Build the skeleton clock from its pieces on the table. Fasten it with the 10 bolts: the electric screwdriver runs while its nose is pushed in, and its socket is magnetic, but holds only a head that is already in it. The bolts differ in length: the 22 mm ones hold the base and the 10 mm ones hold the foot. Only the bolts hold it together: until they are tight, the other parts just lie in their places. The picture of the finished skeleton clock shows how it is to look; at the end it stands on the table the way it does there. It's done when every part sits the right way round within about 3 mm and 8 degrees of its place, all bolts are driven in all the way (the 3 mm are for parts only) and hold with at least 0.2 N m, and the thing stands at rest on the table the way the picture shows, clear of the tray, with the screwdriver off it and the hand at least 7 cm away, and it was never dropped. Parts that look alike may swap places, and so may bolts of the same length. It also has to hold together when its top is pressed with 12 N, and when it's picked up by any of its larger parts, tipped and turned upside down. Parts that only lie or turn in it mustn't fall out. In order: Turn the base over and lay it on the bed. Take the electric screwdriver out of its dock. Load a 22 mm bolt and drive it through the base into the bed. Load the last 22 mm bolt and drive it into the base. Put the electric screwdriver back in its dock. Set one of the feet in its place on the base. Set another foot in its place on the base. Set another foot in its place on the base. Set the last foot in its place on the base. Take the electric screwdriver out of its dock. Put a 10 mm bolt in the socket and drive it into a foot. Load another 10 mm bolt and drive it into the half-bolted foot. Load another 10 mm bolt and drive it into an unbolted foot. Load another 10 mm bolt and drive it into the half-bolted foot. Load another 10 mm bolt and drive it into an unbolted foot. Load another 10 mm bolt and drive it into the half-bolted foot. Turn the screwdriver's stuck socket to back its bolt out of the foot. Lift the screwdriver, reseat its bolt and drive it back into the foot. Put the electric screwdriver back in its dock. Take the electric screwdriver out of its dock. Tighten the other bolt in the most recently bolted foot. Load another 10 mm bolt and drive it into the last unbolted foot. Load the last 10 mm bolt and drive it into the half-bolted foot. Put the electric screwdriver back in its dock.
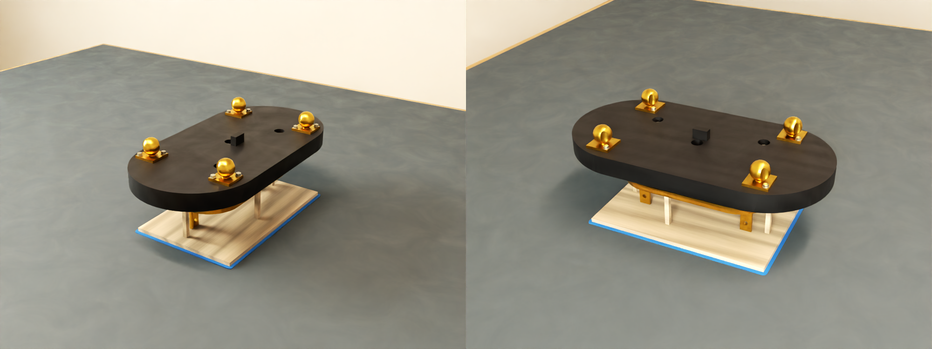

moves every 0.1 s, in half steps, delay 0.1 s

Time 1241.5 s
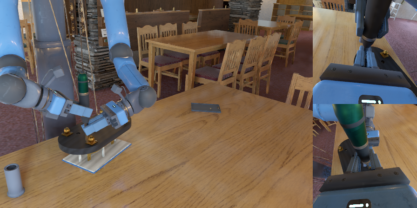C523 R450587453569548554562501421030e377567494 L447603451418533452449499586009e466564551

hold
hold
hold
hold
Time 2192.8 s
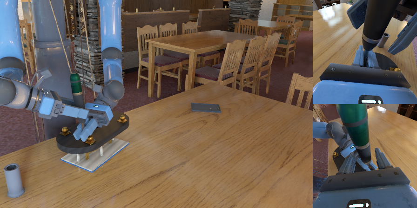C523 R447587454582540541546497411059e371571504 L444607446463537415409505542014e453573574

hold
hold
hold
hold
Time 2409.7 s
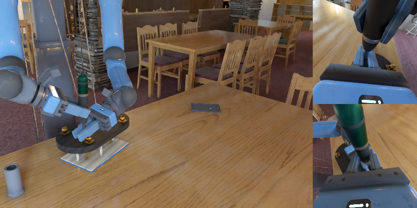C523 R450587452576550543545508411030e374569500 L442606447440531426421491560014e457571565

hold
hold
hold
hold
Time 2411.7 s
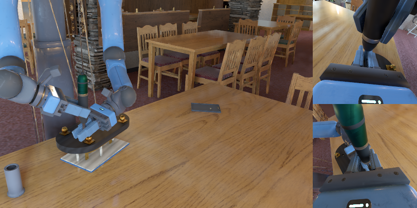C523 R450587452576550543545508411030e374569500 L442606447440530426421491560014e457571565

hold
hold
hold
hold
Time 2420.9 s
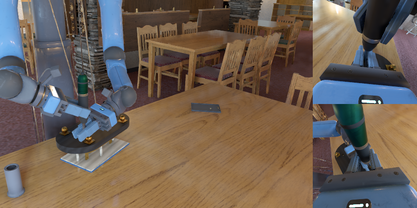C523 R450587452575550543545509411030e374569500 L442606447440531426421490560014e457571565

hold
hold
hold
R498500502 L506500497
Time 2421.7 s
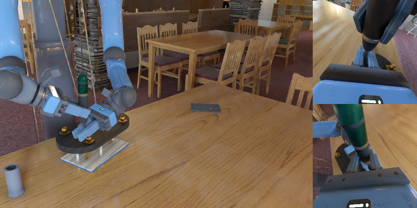C523 R450587452575550543545508411030e374569500 L442606447440531426421490560014e457571565

hold
R500500502
hold
L500500502
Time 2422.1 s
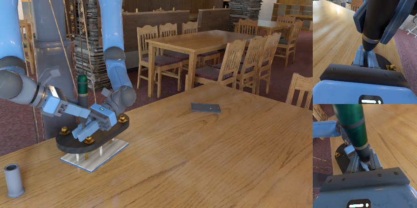C523 R449587453576549543545508411030e374569500 L442606447441531425420491559014e457571566

hold
L500500500
hold
L500500500500500502514
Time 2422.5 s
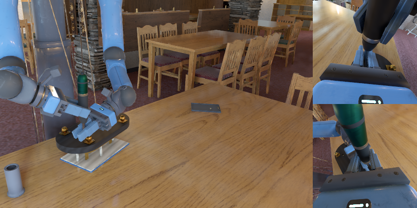C523 R449587453576549543545508411030e374569500 L442606447441531425420491559014e457571566

L500500500500500502506
hold
hold
L500500500500498500500
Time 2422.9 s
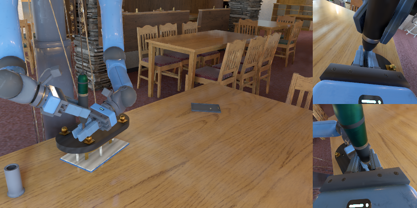C523 R450587453575550543545508411030e374569500 L442606447440531426421490560014e457571565

hold
hold
hold
hold
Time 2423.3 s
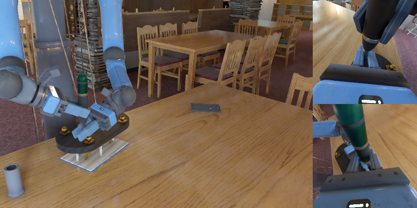C523 R449587453575550543545508411029e374569500 L442606447441531425420491560018e457571566

hold
hold
hold
L500498502500500500504
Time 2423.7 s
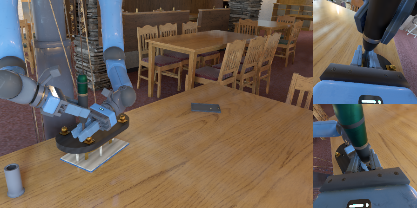C523 R449587453575549543545508411029e374569500 L442606447441531425420490559020e457571566

L505498505
L512496510500500500508
L514494514
L513494516500500500505
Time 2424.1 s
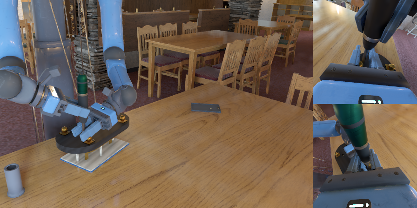C523 R449587453576549543545508411029e374569501 L443606448441531426420490560028e457571567

L511492519
L513490520500500500509
L517490522
L520490525500500500508
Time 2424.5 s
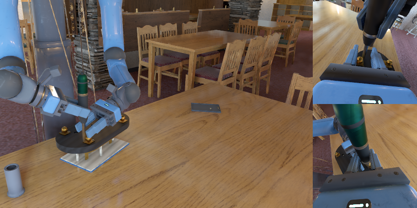C523 R449587453575550543545508411029e374569500 L446604452441531425420490559042e457572570

L522488525
L520490525
L513492516
hold
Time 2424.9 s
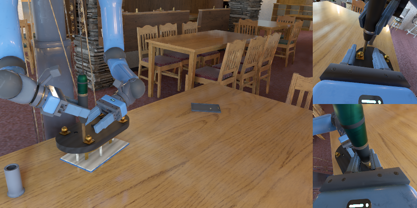C523 R449587453576549543545508411030e374569500 L450602457441531425420490559050e456573575

hold
L500500500
hold
hold
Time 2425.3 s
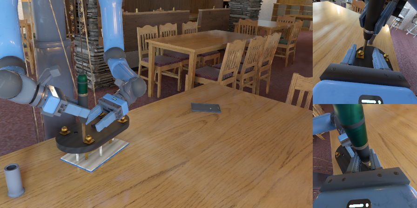C523 R449587453575550543546508411029e374569500 L451601458441531425420490559050e456573575

hold
hold
hold
hold
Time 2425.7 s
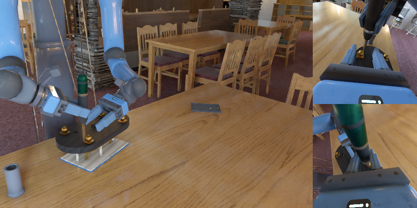C523 R449587453576550543545508411029e374569500 L451601458441531425420490559050e456573575

hold
hold
hold
hold
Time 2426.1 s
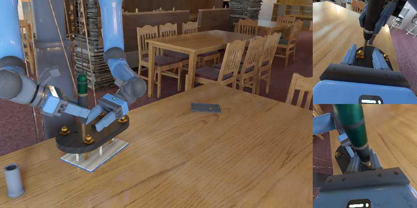C523 R449587453576549543545508411029e374569500 L451601458441531425420490559050e456573575

R500502502
R500500502
hold
hold
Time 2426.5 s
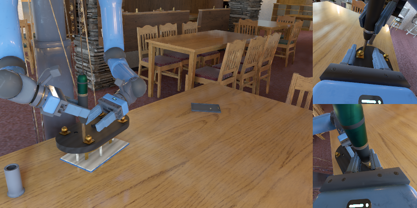C523 R449587453575550543545508411030e374569500 L451601458441531425420490559050e456573575

hold
hold
hold
hold
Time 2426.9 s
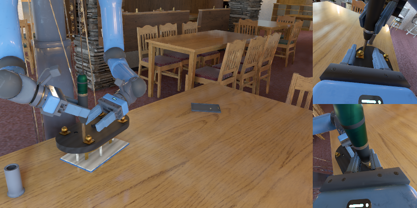C523 R449587453576549543545508411030e374569500 L451601458441531425420490559050e456573575

R500502502
hold
hold
hold
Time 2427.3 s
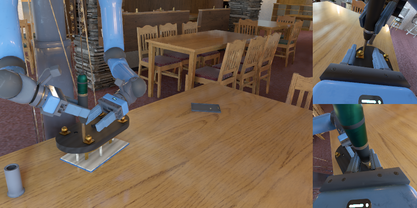C523 R449587453576550543545508411029e374569500 L451601458441531425420490559050e456573575

hold
L500502500500500498497
L502506500501496494507
L504512501502492490490
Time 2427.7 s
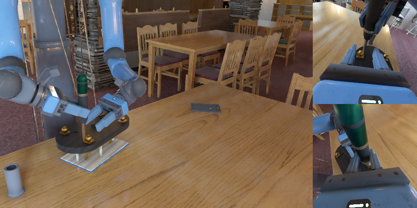C523 R449587453576549542545507411030e374569501 L451602458441531425420491559050e456573575

L504514501504492487500
L504512501504492487500
L502510502504492489500
L500508502503492491500
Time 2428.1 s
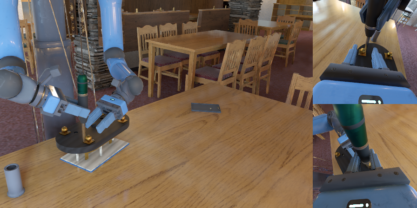C523 R449587453576550543545508411029e374569501 L452604458448538423416497555040e455573578

hold
hold
L502500500
L502500500
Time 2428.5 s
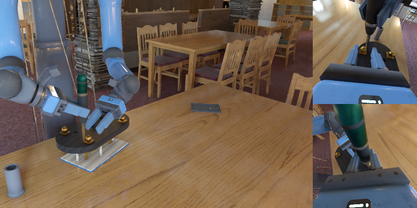C523 R449587453576550543545508411029e374569501 L451605459453541422414499552040e454574579

R500500502
hold
hold
hold
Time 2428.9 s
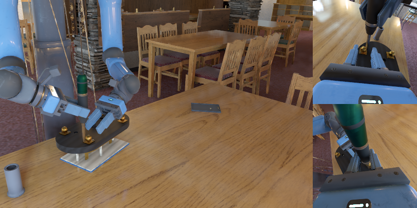C523 R449587453576549543545508411029e374569500 L452606459453541422414499552040e454574579

hold
hold
hold
hold
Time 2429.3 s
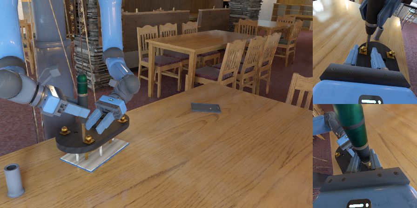C523 R449587453576550543545508411029e374569500 L452606459453541422414499552040e454574579

hold
hold
hold
hold
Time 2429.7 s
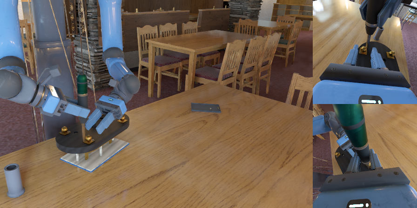C523 R449587453576550543545508411029e374569500 L452606459453541422414499552040e454574579

hold
hold
hold
hold
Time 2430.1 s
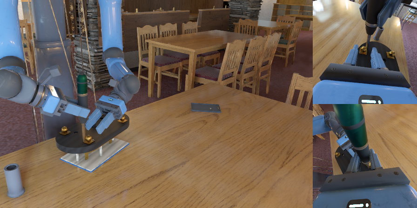C523 R449587453576550543545508411029e374569501 L452606459453541422414499552040e454574579

hold
hold
hold
hold
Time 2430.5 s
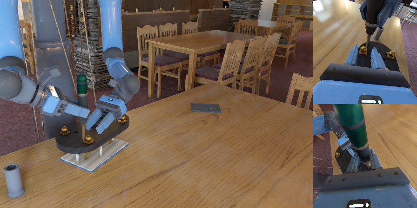C523 R449587453576549543545508411029e374569501 L452606459453541422414499552040e454574579

hold
hold
hold
hold
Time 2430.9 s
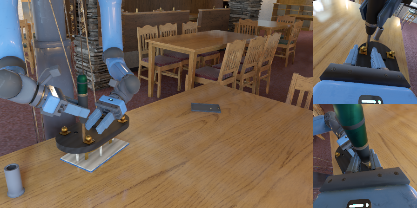C523 R449587453576550543545508411030e374569501 L452606458453541422414499552040e454574579

hold
hold
hold
hold
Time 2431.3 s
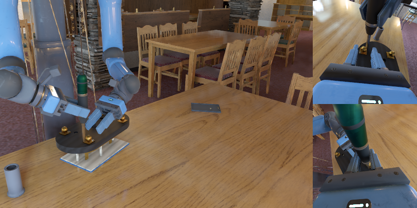C523 R449587453576550543545508411029e374569500 L452606459453541422414499552040e454574579

hold
hold
hold
hold
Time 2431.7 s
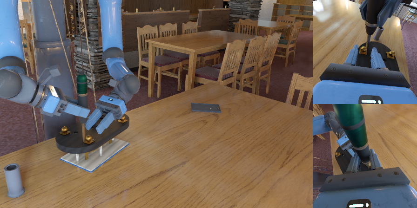C523 R449587453575550543545508411030e374569500 L452606459453541422414499552040e454574579

hold
hold
hold
hold
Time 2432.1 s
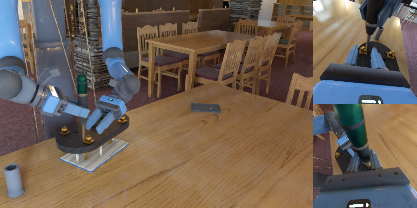C523 R449587453576550543545508411030e374569500 L452606459453541422414499552040e454574579

hold
hold
R502502502
R502502502
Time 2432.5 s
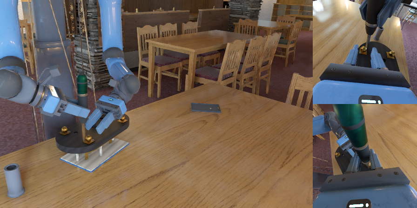C523 R449587453576550543545508411029e374569500 L452606459453541422414499552040e454574579

hold
hold
hold
hold
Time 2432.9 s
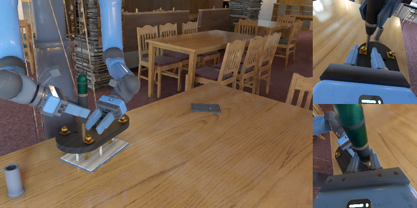C523 R449587453575550543545508411029e374569500 L452606458453541422414499552040e454574579

hold
hold
hold
hold
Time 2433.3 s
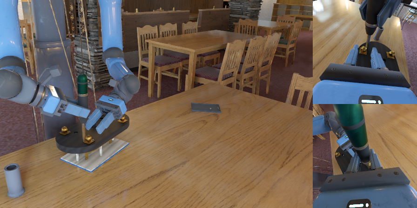C523 R449587453575550543546508411029e374569500 L452606459453541422414499552040e454574579

hold
hold
hold
hold
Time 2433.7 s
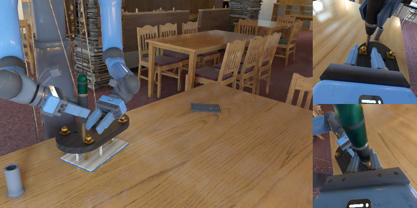C523 R449587453576550543545508411029e374569500 L452606459453541422414499552040e454574579

hold
hold
hold
hold
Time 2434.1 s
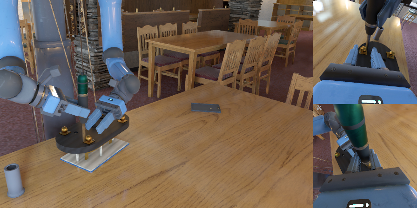C523 R449587453576550543545508411030e374569500 L452606459453541422414499552040e454574579

hold
R500500502500500500500 L497502492
R498498502 L492506487500500500503
R498496502500500500500 L490506485
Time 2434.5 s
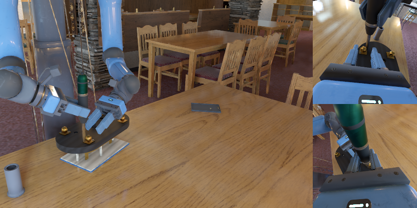C523 R449587453576550543545508411029e374569501 L451606458453541422414499552040e454574579

L488506488
R498496502500500500500 L488506488500502500496
L490506485
L492506487
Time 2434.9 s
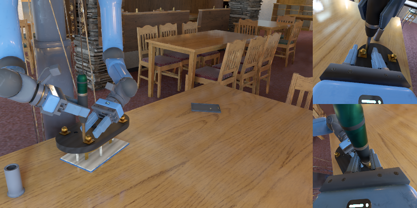C523 R449587453576550542545507411029e374570501 L449607455452541422415499552043e455573576

L493506491500500498505
R500496502 L493504493
L495502495
L495502497
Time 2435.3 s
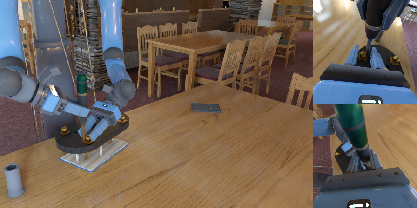C523 R449587453575550542545507411029e374569501 L447609452452541422415500552038e455573574

L495502497
L497502496
L497502496
hold
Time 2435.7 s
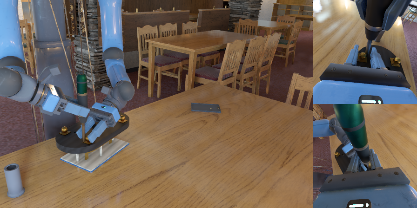C523 R449587453575550542545507411030e374569501 L447609451452541422415500552038e455573573

hold
hold
hold
hold
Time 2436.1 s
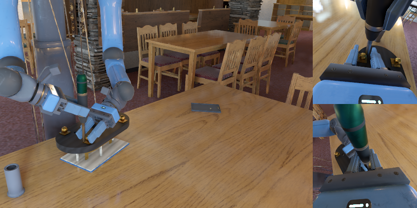C523 R449587453576550542545507411030e374569501 L446610451452541422415500552038e455572572

hold
hold
hold
hold
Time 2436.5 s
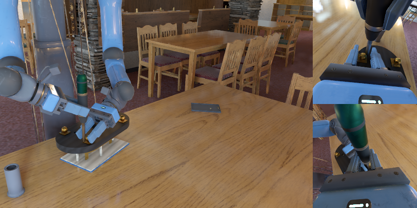C523 R449586453576551541544507411030e374570501 L446610451452541422415500552038e455572572

R500498502
L500498500
hold
hold
